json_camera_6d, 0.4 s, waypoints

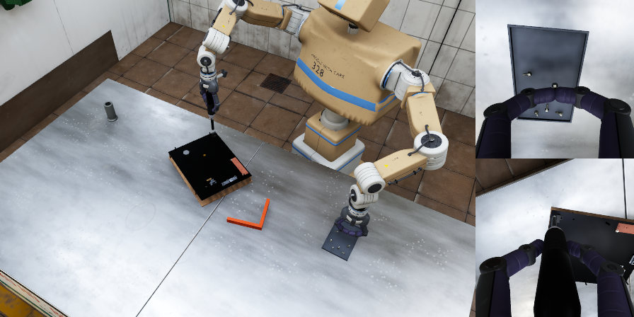R -108 -209 1615, 1 67 74, 63 57 -53, 22, tips 0 -19 145, 0 20 146. L 388 264 1411, 0 66 75, 91 32 -28, 0, tips 0 7 130, 0 -6 131. Base. Camera 1270, 0 -66 -75
{"right": {"position": [-0.108, -0.209, 1.615], "rotation": [0.779, -0.469, 0.416, 0.627, 0.571, -0.530], "gripper": 0.022, "thumb": [0.000, -0.019, 0.145], "index": [0.000, 0.020, 0.146]}, "left": {"position": [0.388, 0.264, 1.411], "rotation": [0.423, -0.677, 0.602, 0.906, 0.317, -0.280], "gripper": 0.000, "thumb": [0.000, 0.007, 0.130], "index": [0.000, -0.006, 0.131]}, "base": [0.000, 0.000, 0.000]}

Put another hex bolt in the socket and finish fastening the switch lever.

{"right": {"position": [-0.105, -0.213, 1.608], "rotation": [0.779, -0.468, 0.417, 0.627, 0.571, -0.530], "gripper": 0.007, "thumb": [0.000, 0.009, 0.130], "index": [0.000, -0.021, 0.122]}, "left": {"position": [0.377, 0.249, 1.414], "rotation": [0.231, -0.730, 0.643, 0.973, 0.177, -0.149], "gripper": 0.000, "thumb": [0.000, 0.003, 0.127], "index": [0.000, 0.001, 0.126]}, "base": [0.000, 0.000, 0.000]}
